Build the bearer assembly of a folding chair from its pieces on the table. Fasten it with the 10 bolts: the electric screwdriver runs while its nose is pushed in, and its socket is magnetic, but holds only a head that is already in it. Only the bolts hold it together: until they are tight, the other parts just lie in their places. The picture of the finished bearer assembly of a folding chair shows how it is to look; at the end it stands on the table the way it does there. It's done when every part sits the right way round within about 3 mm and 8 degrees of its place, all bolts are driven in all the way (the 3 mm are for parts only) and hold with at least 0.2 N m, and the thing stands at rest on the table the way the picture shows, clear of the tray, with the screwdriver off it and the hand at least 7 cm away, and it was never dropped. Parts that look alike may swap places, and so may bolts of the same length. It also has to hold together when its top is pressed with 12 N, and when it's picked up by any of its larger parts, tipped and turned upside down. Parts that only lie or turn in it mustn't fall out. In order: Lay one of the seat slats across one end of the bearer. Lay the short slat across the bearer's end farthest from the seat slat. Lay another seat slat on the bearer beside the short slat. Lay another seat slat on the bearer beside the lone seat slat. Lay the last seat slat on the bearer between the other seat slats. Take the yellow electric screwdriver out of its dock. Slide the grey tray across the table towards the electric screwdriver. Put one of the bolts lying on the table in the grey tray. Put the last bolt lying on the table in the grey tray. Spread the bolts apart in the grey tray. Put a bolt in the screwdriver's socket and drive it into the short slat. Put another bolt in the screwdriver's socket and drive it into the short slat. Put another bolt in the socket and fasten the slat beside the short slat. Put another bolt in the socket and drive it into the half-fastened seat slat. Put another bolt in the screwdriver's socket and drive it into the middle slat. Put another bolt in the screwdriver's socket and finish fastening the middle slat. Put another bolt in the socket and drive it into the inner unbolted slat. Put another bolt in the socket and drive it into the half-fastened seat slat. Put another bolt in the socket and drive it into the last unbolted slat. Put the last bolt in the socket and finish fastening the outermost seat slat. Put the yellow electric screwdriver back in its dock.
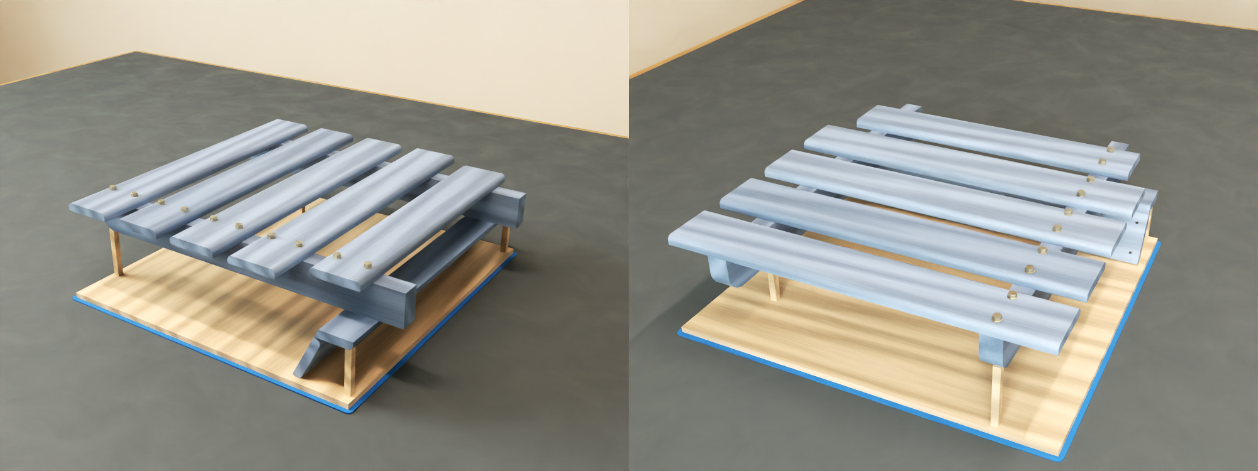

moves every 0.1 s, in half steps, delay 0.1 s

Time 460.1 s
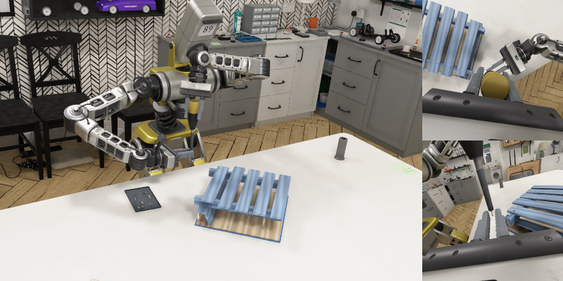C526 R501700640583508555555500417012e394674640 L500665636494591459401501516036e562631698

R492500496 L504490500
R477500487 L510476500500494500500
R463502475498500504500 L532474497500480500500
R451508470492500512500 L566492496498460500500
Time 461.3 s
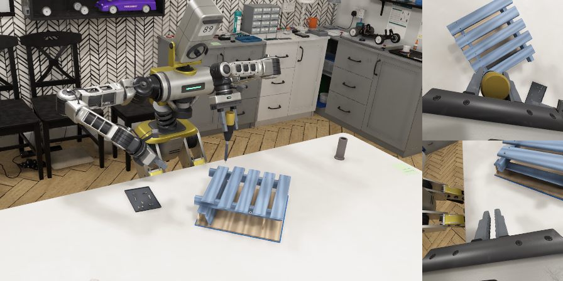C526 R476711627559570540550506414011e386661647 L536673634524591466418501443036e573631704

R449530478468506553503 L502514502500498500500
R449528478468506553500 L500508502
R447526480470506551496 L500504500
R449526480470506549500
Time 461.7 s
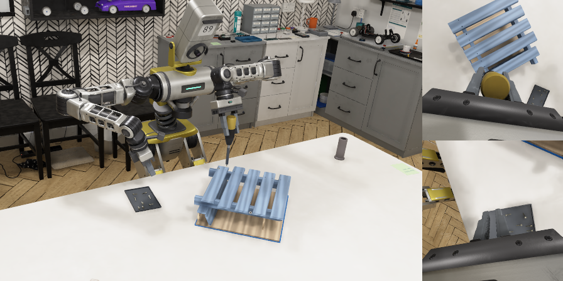C526 R465717623528594519544505410014e386661647 L537677634525591466419501441036e574633704

R457528482474506541500
R469532485481504531500 L498498500
R480530491489502518500
R490526498494500508500
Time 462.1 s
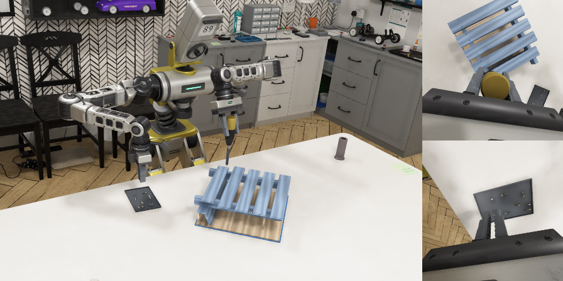C526 R457723619502600502540501408009e388664644 L537677634525591466419501441036e574633704

R496518500
R500512500
R500506500
hold
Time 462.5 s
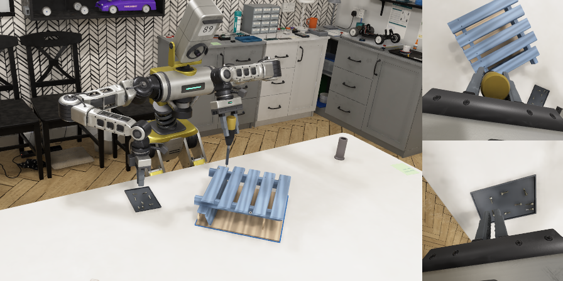C526 R456727619500600500540500408009e389665644 L537677634525591466419501441036e574633704

hold
hold
hold
hold
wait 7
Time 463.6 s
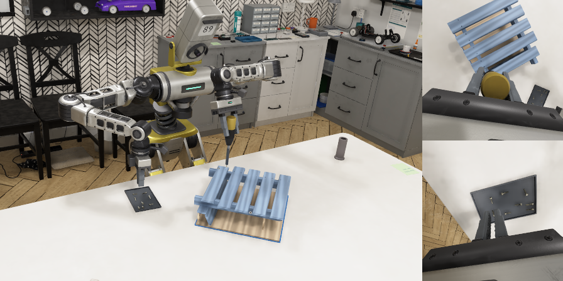C526 R456727619500600500540500408009e389665644 L537677634525591466419501441036e574633704

hold
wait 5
L498502502
L498508502
L498514502
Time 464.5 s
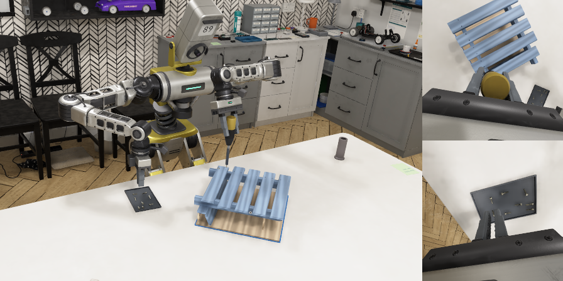C526 R456727619500600500540500408009e389665644 L537677634525591466419501441036e574633704

L498516502
L498514502
L500512500
L500516500500500500500
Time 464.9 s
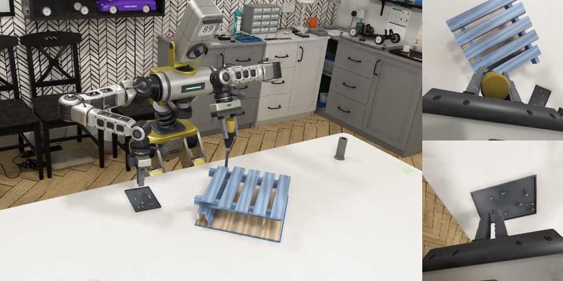C526 R456727619500600500540500408009e389665644 L537680635525591466419500441036e575634703

hold
L500512500
L500512500
L500514502
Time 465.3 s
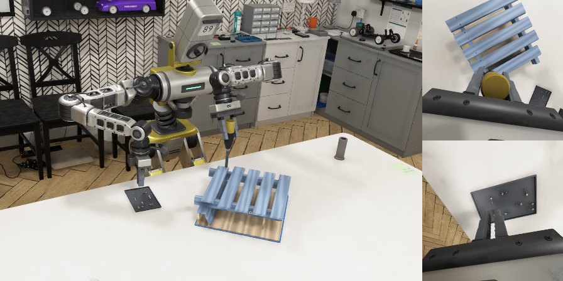C526 R456727619500600500540500408009e389665644 L537681634525590465419500441036e575634703

L502516502
hold
L502516500
hold
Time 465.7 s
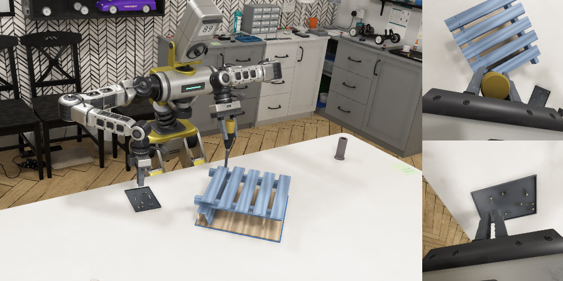C526 R456727619500600500540500408009e389665644 L536681634525590465419499441036e575635703

L500518500
hold
hold
hold
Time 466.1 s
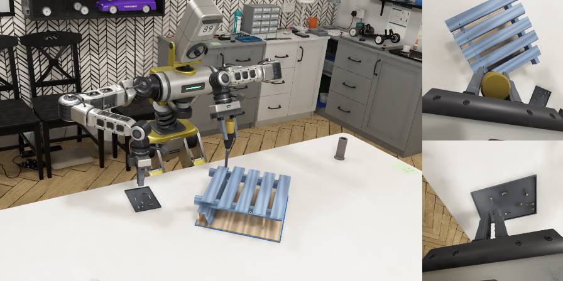C526 R456727619500600500540500408009e389665644 L536681634526590465419500441036e575635703

hold
hold
hold
L500506500
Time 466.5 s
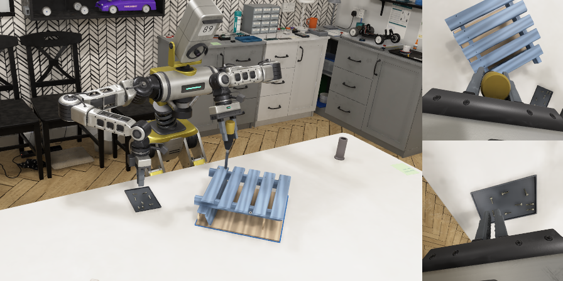C526 R456727619500600500540500408009e389665644 L536683635525591466419501441036e575635703

L502508498
L502510498
hold
L502508500
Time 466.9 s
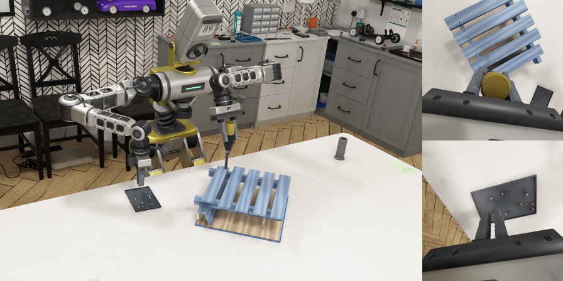C526 R456727619500600500540500408009e389665644 L537683634525591466419501441036e575636703

L502510502
hold
L500510502
hold
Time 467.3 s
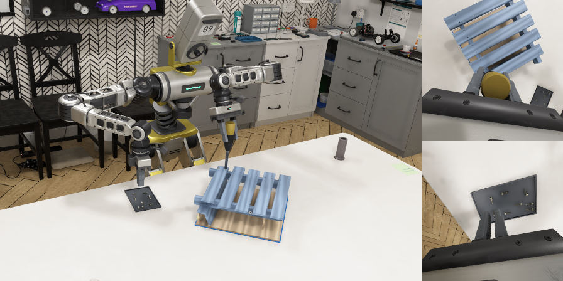C526 R456727619500600500540500408009e389665644 L537683635525591466419500441036e576636703

L498510500
hold
L498510498
hold
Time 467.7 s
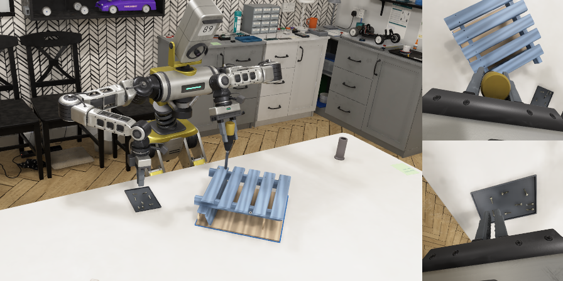C526 R456727619500600500540500408009e389665644 L536683635526590465419500441036e575636703

L498510498
L500512498
hold
hold
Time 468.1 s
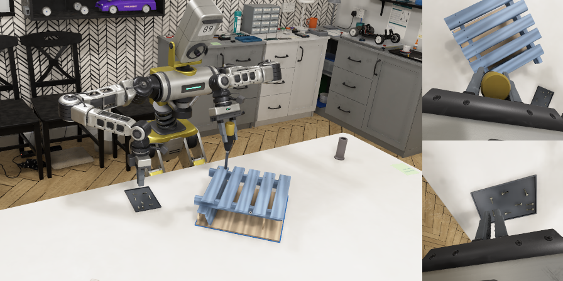C526 R456727619500600500540500408009e389665644 L536683635526590466419501441036e575636703

hold
L500510500
hold
hold
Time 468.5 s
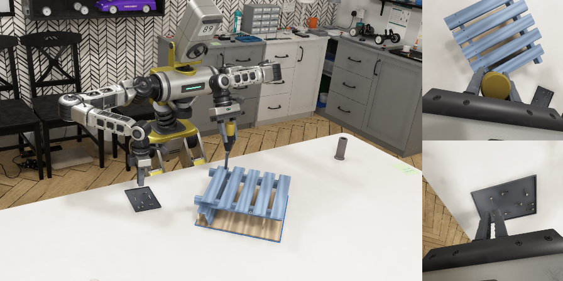C526 R456727619500600500540500408009e389665644 L536684635526591466419501441036e575636703

hold
hold
Le504514496
hold
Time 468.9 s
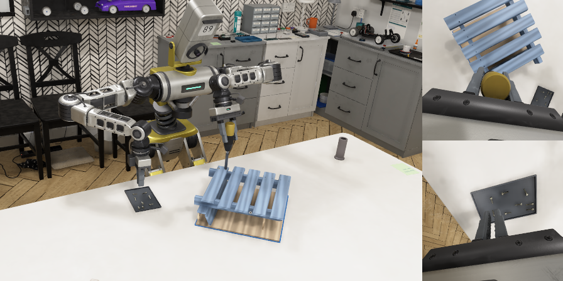C526 R456727619500600500540500408009e389665644 L536684635525590466419501441036e575636703

hold
L500510500
hold
hold
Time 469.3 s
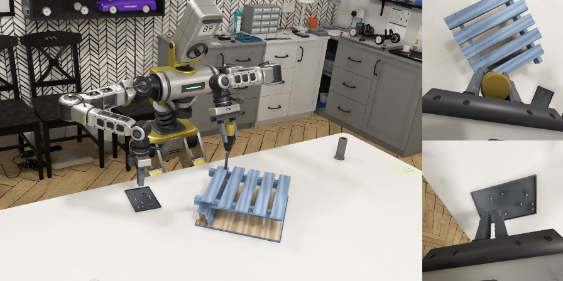C526 R456727619500600500540500408009e389665644 L536684635526590466419501441036e575637702

hold
L500510498
hold
hold
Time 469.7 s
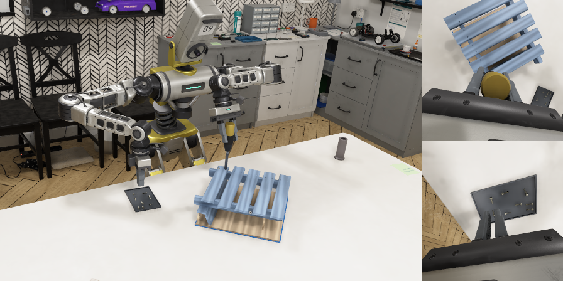C526 R456727619500600500540500408009e389665644 L536684635525590466419501441036e575637702

L500510500
hold
hold
hold
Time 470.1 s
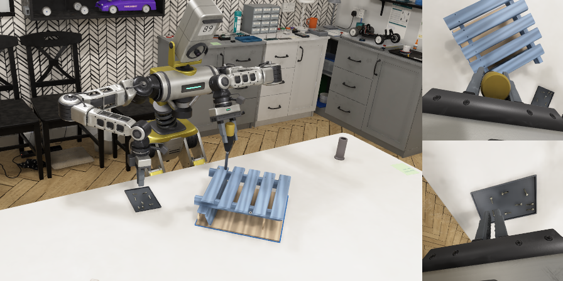C526 R456727619500600500540500408009e389665644 L536684635526590466419501441036e575637702

L500510500
hold
hold
L500510498
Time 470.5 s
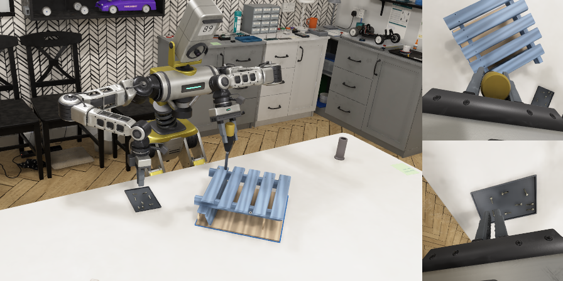C526 R456727619500600500540500408009e389665644 L536684635526590466419501441036e576637702

hold
hold
L500510500
hold
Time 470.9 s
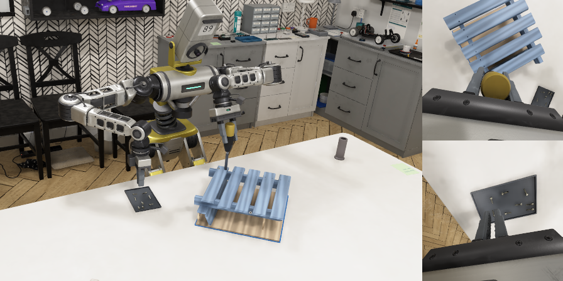C526 R456727619500600500540500408009e389665644 L536684635525591466419501441036e575637702

hold
hold
hold
hold
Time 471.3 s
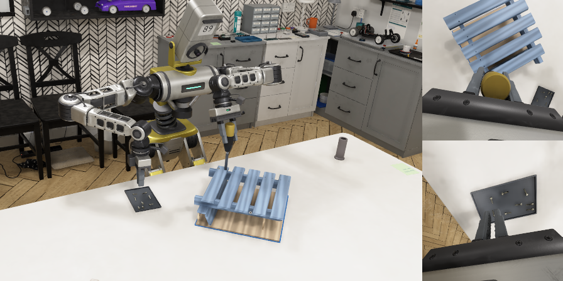C526 R456727619500600500540500408009e389665644 L536684635526590466419501441036e576637702

L500510500
hold
hold
L500510498
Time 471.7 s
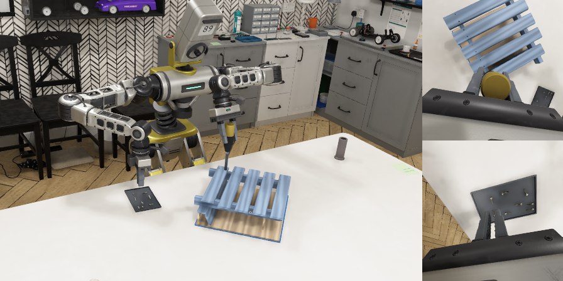C526 R456727619500600500540500408009e389665644 L536684635526590466419501441036e576637702

hold
hold
hold
hold
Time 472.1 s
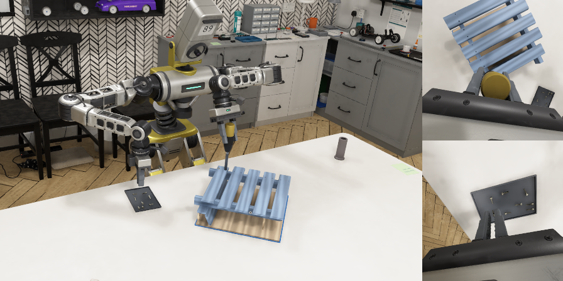C526 R456727619500600500540500408009e389665644 L536685635526591466419501441036e575638702

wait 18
L500510500
hold
hold
hold
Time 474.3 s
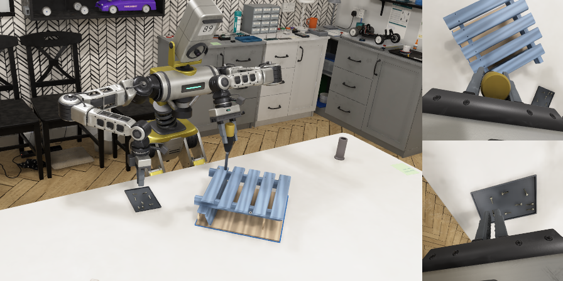C526 R456727619500600500540500408009e389665644 L536685635526590466419501441036e576638702

hold
hold
hold
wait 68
R502506500
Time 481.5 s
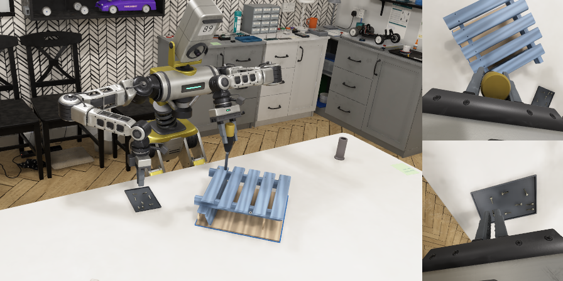C526 R456727619500600500540500408009e389665644 L536685635526590466419501441036e576638702

R506520502
R508532502
R508538502
R508536502
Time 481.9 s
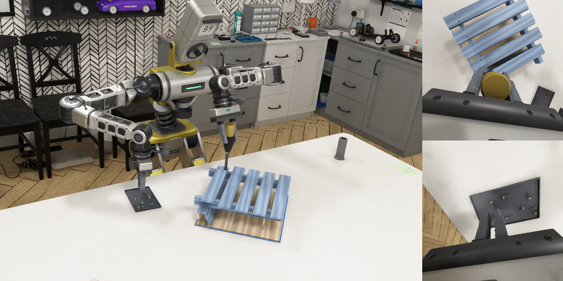C526 R457731620500600500540500408009e389666643 L536685635526590466419501441036e576638702

R504528502
R502520502
R502512498
R502508498
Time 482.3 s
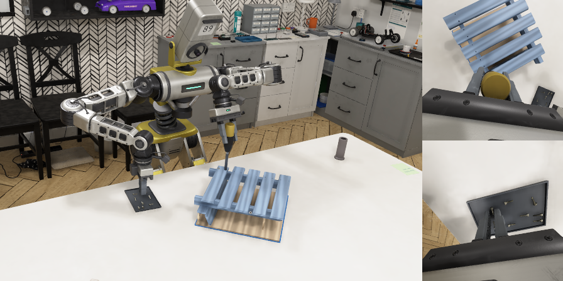C526 R458737620500600500540500408009e391669642 L536685635526590466419501441036e576638702

R500506500
hold
R500502500
R500502500500500502500
hold
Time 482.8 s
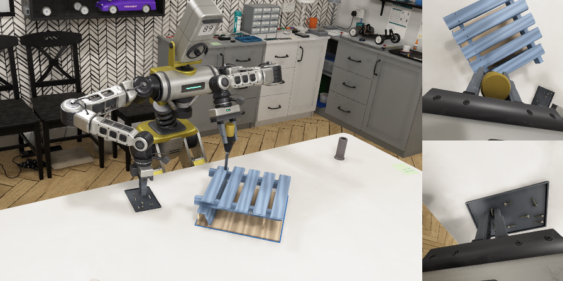C526 R458737620500600500540500408009e391669642 L536685635525590466419501441036e576638702

hold
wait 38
R500502500500500500491
L500506498
L500504498
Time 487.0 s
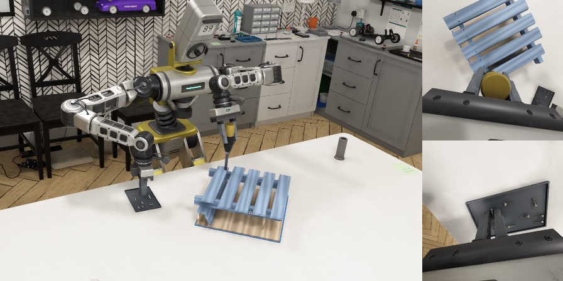C526 R458737620499600500539500408002e391669642 L536685635526590466419501441036e576638702

L500502500
R500494500 L500500500
R500478500 L500498500
R506460502504502494500 L500496500
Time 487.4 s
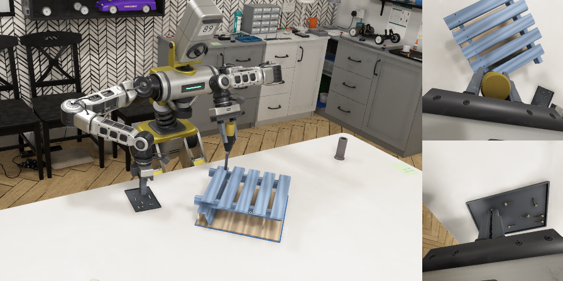C526 R458737620499600500540500408002e391669642 L536684635525590466419501441036e576637702

R514448509507502486500 L500492500
R521444521513502473500 L500486500
R531448535518504459500 L500480500
R542452542520506449500e466454541 L498478500
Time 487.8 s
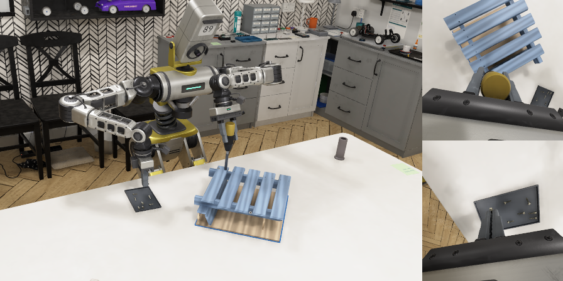C526 R460729621506600503539501408002e388664644 L537684634525591466419501441036e575637703

R552454542522504443500 L498482500
R559452536522500439500 L496480500500502500500
R565452532520494437500 L492474500500506500500
R571456527520492435500 L484470501500510500500
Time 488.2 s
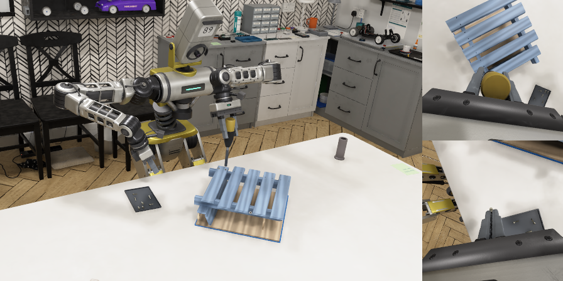C526 R471717631547586519537500407002e382656652 L536679634525591466419500442036e575635703

R575458521522488437500 L476468501500514500500
R575460517524486441500 L466468501500520500500
R571464515526484445500 L454468500500530500500
R563470516528484451500 L444466500500536500500
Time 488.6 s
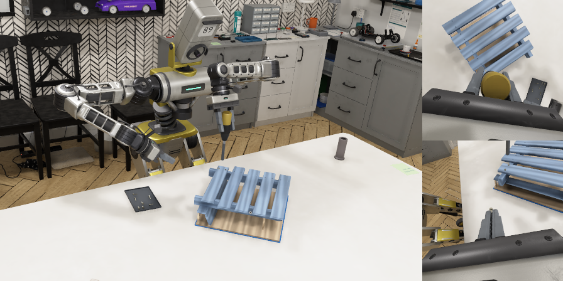C526 R487708636577554535544497410002e383659650 L531673635521591464413501451036e573633703

R553474514528484459500e540544456 L438466500500538500500
R540480510525486469500 L436468500500538500500
R528484509517490477500 L436470500500538500500
R518492507513494483500 L438474502500538500500
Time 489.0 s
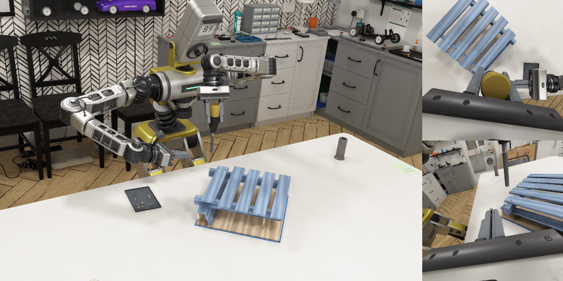C526 R498702638583520552553499415002e391669641 L519666635511591459403501476036e568630701

R510492506508498490500 L442476502498536500500
R506494504506498494500 L450482502498532500500
R504496504502500496500 L458488502500526500500
R504498502502500496500 L464492501500520500500
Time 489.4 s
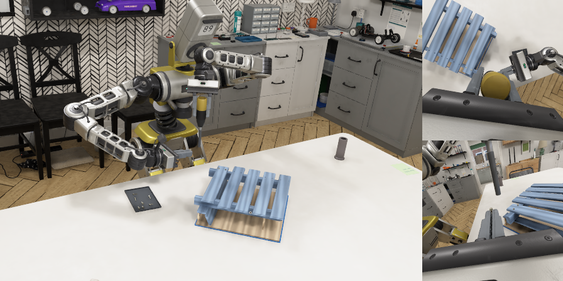C526 R501700639583509555555500417002e394672640 L506661635500591458400501502036e564629699

L470498503500518500500
L480502503500512500500
L492506500500506502500
L498508500
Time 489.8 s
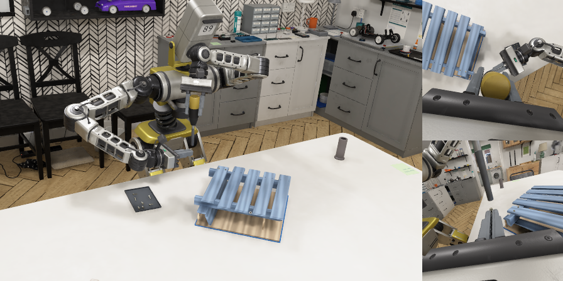C526 R501700640583507555556500417002e394673639 L500661635495591458401501515036e561630697

L500508500
L500506500
L500504500
hold
